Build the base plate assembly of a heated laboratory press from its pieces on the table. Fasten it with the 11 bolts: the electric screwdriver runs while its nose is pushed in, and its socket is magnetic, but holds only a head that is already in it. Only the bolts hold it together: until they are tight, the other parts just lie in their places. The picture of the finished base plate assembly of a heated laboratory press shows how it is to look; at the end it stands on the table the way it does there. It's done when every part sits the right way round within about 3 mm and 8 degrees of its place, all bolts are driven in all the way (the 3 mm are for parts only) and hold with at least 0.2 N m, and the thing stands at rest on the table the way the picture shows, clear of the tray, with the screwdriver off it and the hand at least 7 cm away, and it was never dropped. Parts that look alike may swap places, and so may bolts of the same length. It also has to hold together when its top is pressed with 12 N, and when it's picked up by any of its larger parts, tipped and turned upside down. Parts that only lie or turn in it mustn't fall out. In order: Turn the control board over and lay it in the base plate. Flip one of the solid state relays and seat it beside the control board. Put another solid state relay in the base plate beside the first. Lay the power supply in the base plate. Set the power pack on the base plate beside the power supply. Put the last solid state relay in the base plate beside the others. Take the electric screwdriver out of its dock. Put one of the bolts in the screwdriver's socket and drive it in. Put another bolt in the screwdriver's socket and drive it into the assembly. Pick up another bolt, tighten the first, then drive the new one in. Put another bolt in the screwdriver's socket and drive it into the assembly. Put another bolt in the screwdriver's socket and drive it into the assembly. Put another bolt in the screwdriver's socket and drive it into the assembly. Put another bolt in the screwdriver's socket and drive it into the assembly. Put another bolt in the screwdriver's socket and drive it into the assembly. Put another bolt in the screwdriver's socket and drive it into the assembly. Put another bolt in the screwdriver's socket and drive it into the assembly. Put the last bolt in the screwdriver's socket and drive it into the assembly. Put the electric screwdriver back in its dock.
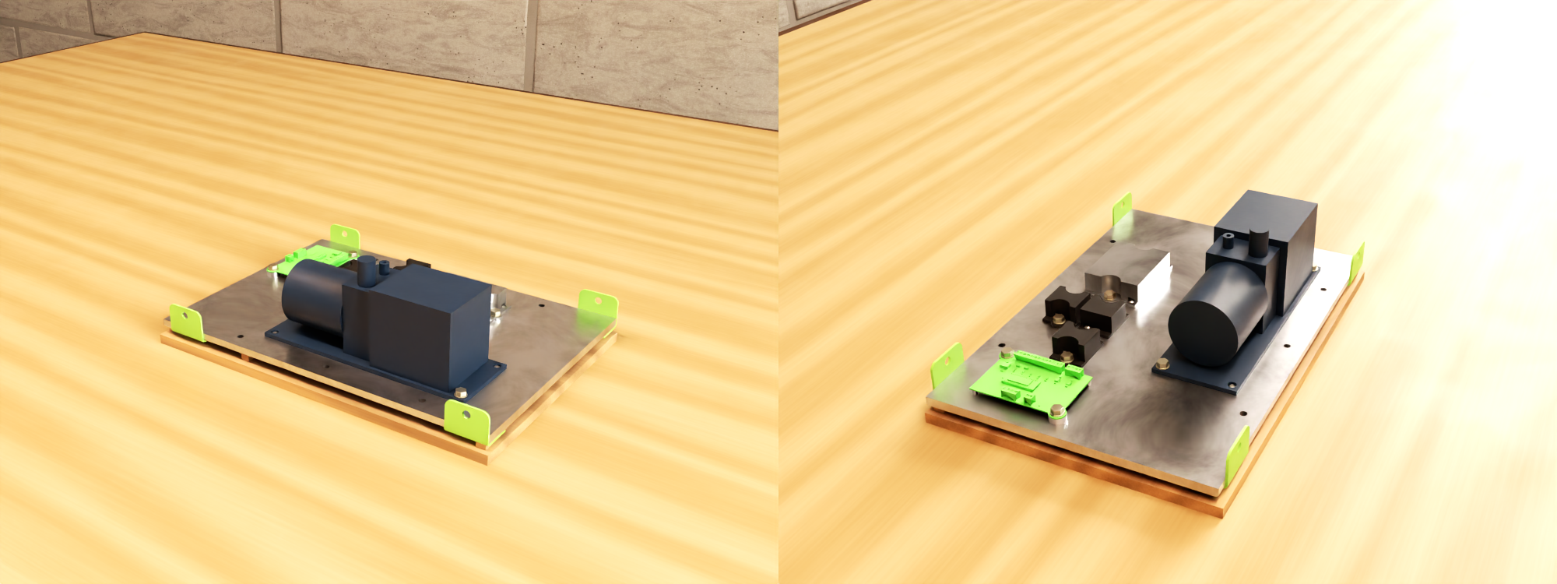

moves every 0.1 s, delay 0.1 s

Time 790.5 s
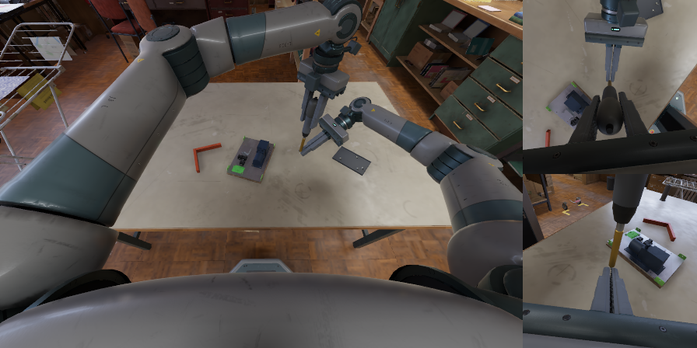C557 R544642370423553464457499590002e629591317 L542602370499600499562500422034e463543343 E499556

L498498498
L498498497
L499498496501500500500
L500498497
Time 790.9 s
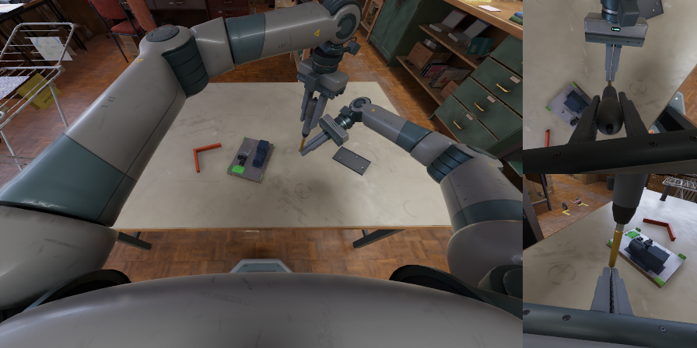C557 R544642370423553464457499590002e628591317 L542602369500600499563500422034e462543343 E499556

L501498499
L500498501
L498498501
L496498500
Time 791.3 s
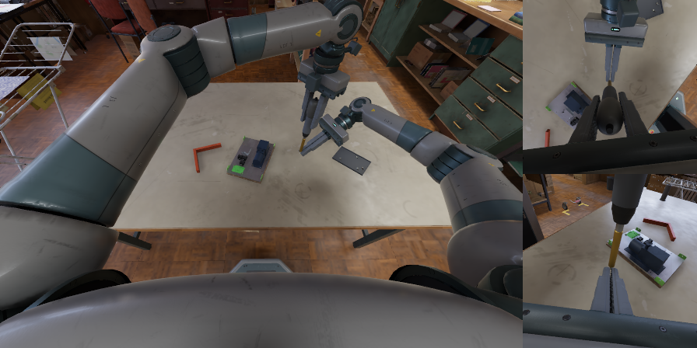C557 R544642370423553464457499590002e628591317 L543602370499600499563500422034e463543343 E499556

L497498498
L498499497501499500500
L499499498501497500500
L500499498500495500500
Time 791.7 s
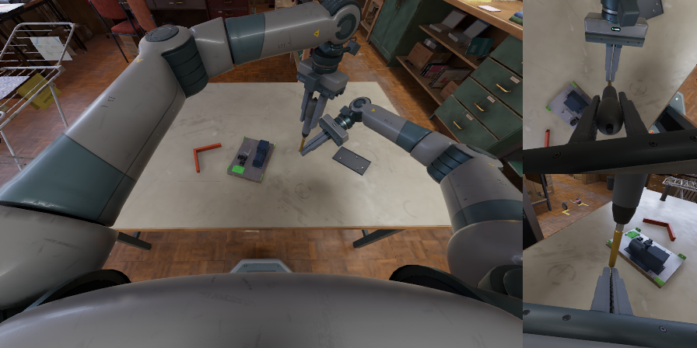C557 R544642370423553464457499590002e629591317 L542602369500600500563500422034e462543343 E499556

L499499499500494500500
L499499499500494500500
hold
R499498499500500500495
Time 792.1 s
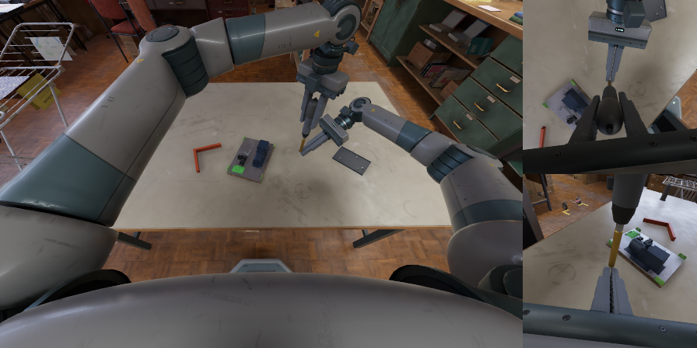C557 R544642370423553464457500590002e628591317 L542602369500600500568500427034e462544343 E499556

hold
hold
hold
hold
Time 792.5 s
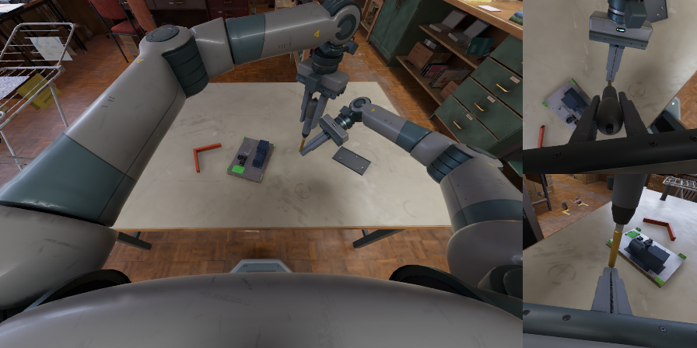C557 R544642370423553464457500590001e628591317 L542602369500600500569500427034e462544343 E499556

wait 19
L499499498500503500500
L499499498500505500500
L499499498500507500500
L499499499500507500500
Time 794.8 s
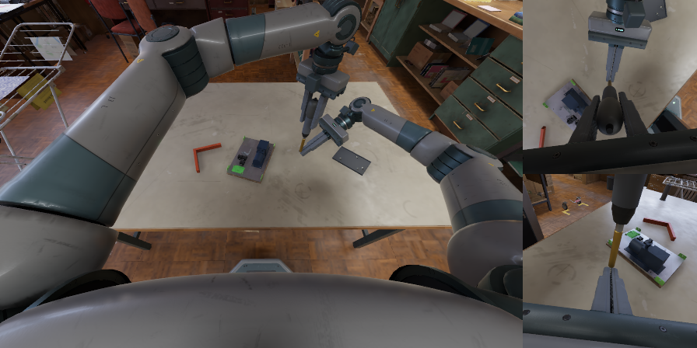C557 R544642370423553464457500590001e628591317 L542602369500600500567500426034e462544343 E499556

L499498499500507500500
L499498499500506500500
hold
hold
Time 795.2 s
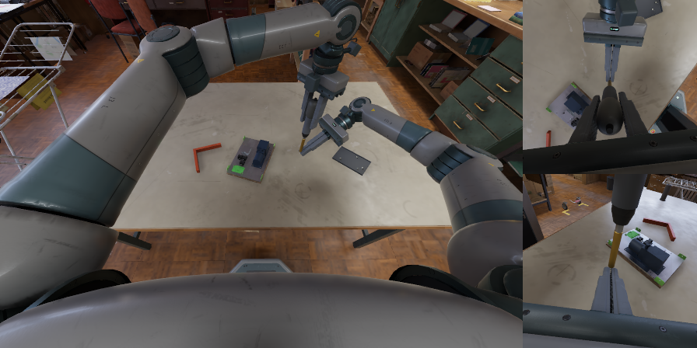C557 R544642370423553464457499590001e628591317 L542603369499600500561500420034e462544343 E499556

L498498499500501500500
hold
hold
hold
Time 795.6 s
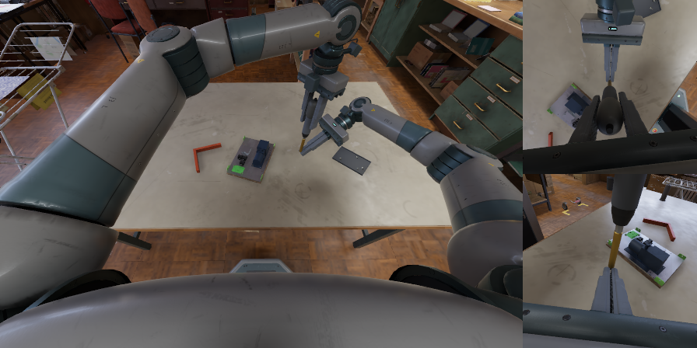C557 R544642370423553464457500590001e628591317 L542603369500600500559500419034e462544343 E499556

L499497498
hold
hold
hold
hold
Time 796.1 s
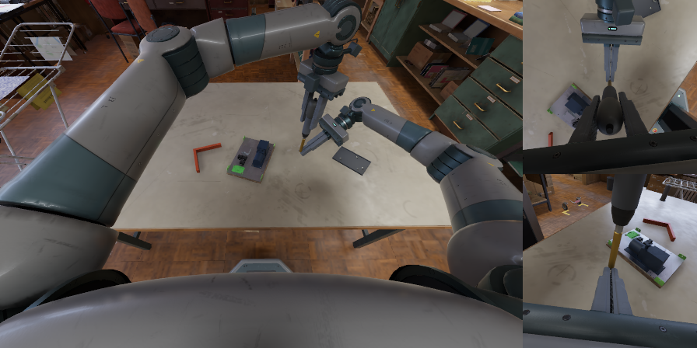C557 R544642370423552464457500590001e628591317 L542603369499600500559500419034e462544343 E499556

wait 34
R499499498501500499514
R499499498501500499508
hold
R499499499500500500500
hold
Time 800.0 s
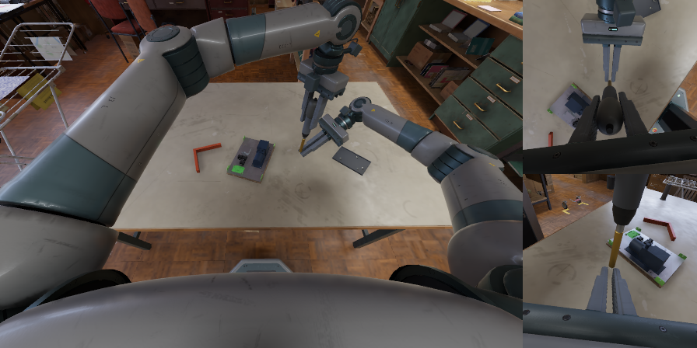C557 R544642370423553464457499590009e629591316 L542602369499600500559500419034e462544343 E499556

hold
hold
hold
hold
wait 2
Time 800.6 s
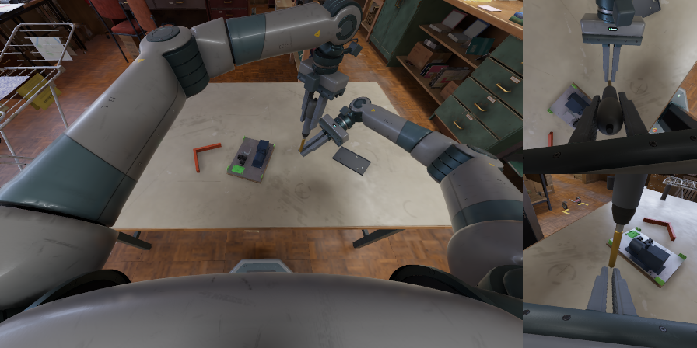C557 R544642370423553464457499590009e629591317 L542602369499600500559500419034e462544343 E499556

hold
hold
hold
hold
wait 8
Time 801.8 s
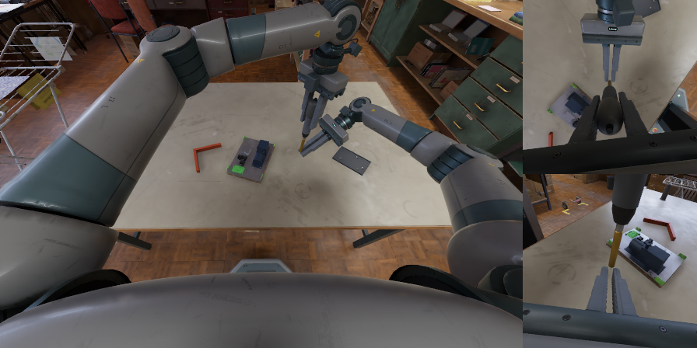C557 R544642370423553464457499590009e629591317 L542602369499600500559500419034e462544343 E499556

hold
hold
hold
hold
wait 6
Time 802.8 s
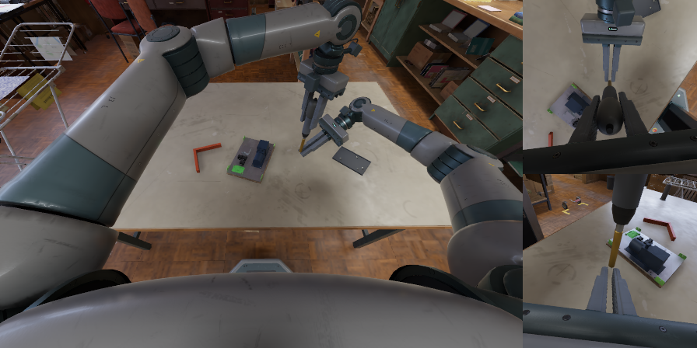C557 R544642370423553464457499590009e629591317 L542602369499600500559500419034e462544343 E499556

hold
hold
hold
hold
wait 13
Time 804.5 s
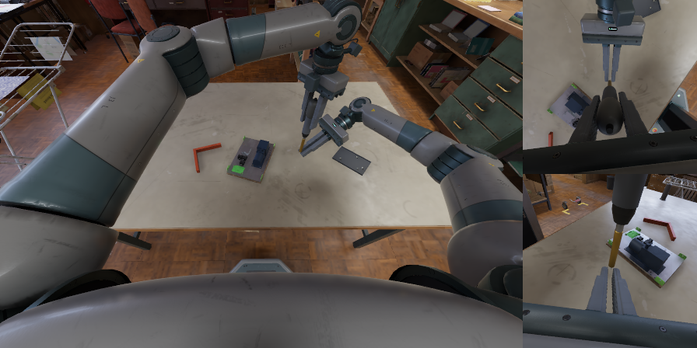C557 R544642370423553464457499590009e629591317 L542602369499600500559500419034e462544343 E499556

hold
hold
hold
hold
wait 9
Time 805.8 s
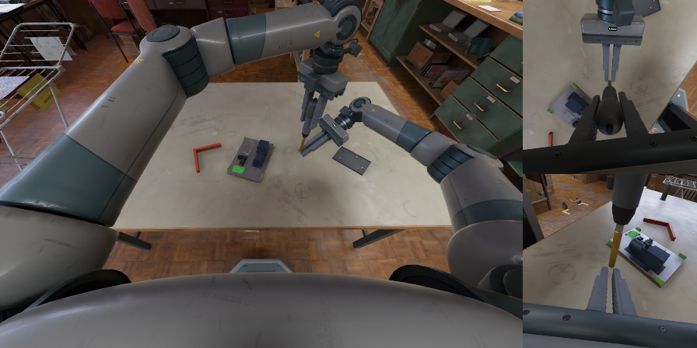C557 R544642370423553464457499590009e629591317 L542602369499600500559500419034e462544343 E499556

hold
hold
hold
hold
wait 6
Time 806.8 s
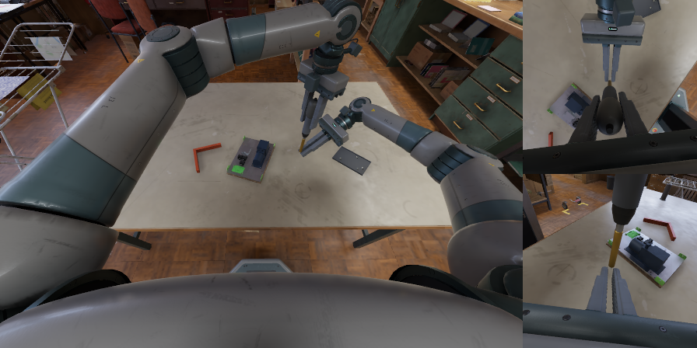C557 R544642370423553464457499590009e629591317 L542602369499600500559500419034e462544343 E499556

hold
R504499500
R511500503499501499500
R517501504497503496500
R521502505493506492500e502489504
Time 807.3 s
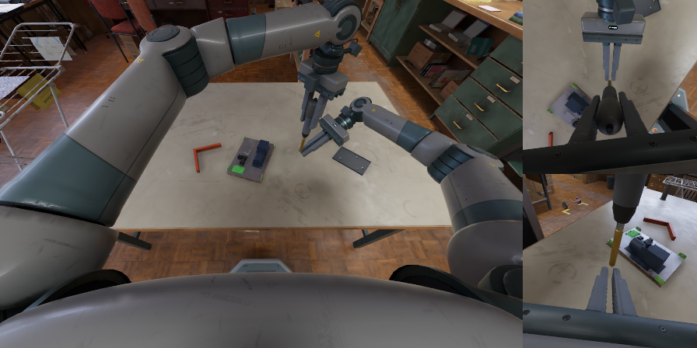C557 R545642371423553464457500590009e629591317 L542602369499600500559500419034e462544343 E499556

R522502503490508488500 L498494499
R523502502488510485505 L496489499
R522502501488511484500 L487487501
R522502501487513483497 L475489502
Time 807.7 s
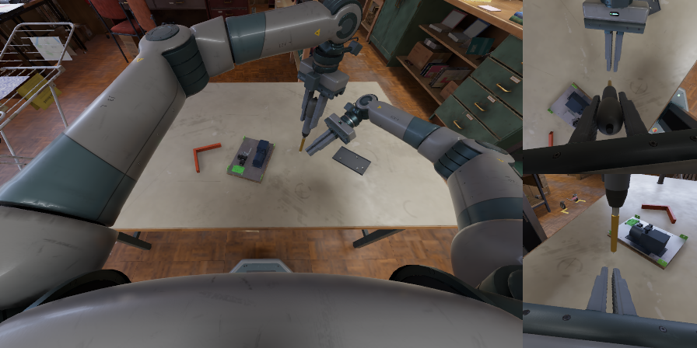C557 R553643372427558465466513593014e631587317 L542601369499600500559500419034e462543343 E499556

R522501502488513483500 L463492504
R521501502488514483500 L454495504
R521501502488513483500 L450496504
R522501501488514483500 L448498503
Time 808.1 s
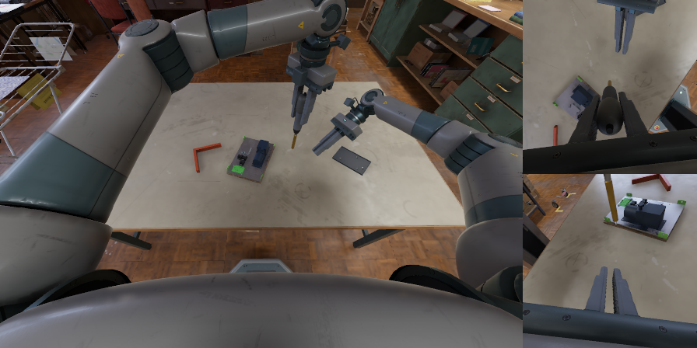C557 R560644373434567466484532594011e633582317 L532599371500600500559500419034e452542344 E499556

R524500501489514484500 L449498503
R524500501490515484500 L449499503
R524500502491515484500 L449498503
R523501502491516484500 L449498504
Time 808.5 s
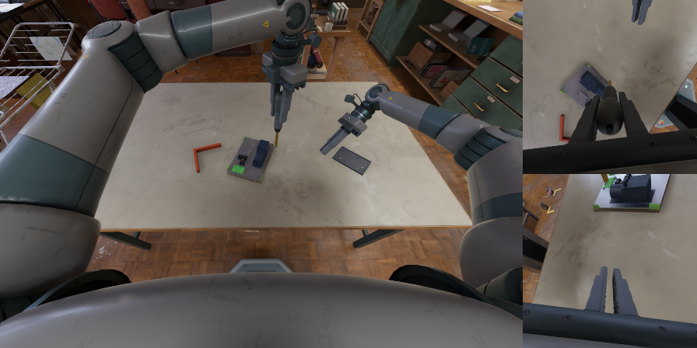C557 R567645374441573467504544590011e635577317 L517599372500600500559500419034e436542344 E499556

R524501502491516484500 L448498504
R524501501491517484500 L448498504
R524501501492517484500 L448498504
R524500500492517484504 L449498504
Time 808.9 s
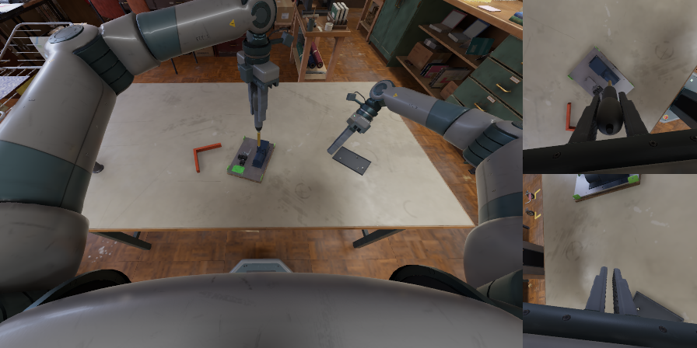C557 R577646375450581469532550580011e637573317 L498599374500600500559500419034e420543341 E499556

R523501501493517484500 L454502503500500499500
R523500501493517484500 L460509502
R522500502494518484497 L471517501
R523500501495518484500 L481524501
